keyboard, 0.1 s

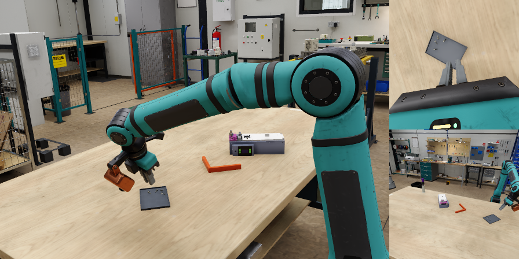R -165 491 1062, 17 90 40, 75 15 -65, 10. Base. Camera 1361, -1 30 95, 100 5 0

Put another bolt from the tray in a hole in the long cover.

> d1 f1 w4 i1 e8 j2
